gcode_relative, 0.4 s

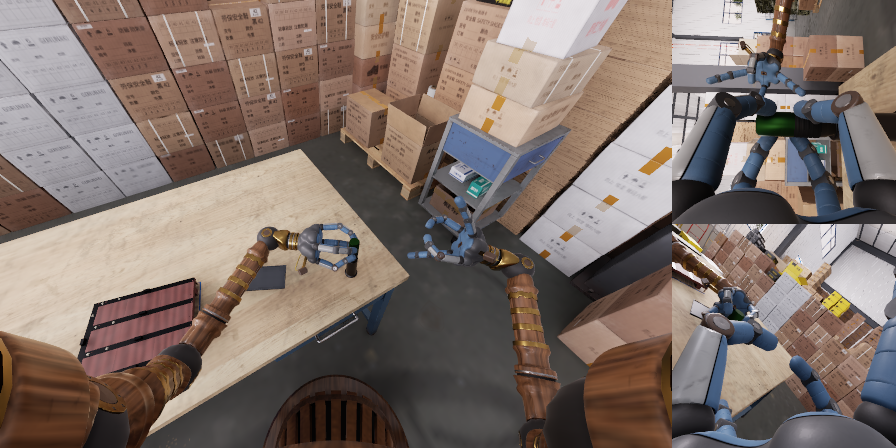R 567 -271 259, 34 92 19, 94 -34 0, 29, tips 0 -24 163, 146 0 157, 0 24 163, -146 0 157. L 565 -54 167, -13 -99 -1, -72 10 -68, 39, tips 0 31 176, 30 3 177, -2 -27 177, -28 -3 176. Base. Head 0 50. Camera 112 -1 835, 64 0 -77, 0 -100 0

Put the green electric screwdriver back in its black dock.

T1 G91 G1 X0.0 Y0.0 Z0.0 A0.0 B0.0 C0.0 S29.2
T2 G91 G1 X0.0 Y0.0 Z0.0 A0.0 B0.0 C0.0 S47.2
T2 M100 (thumb) 1.0 11.9 3.3
T2 M100 (index) 16.4 4.6 4.4
T2 M100 (middle) -3.8 -16.3 4.5
T2 M100 (ring) -16.1 -4.8 4.5
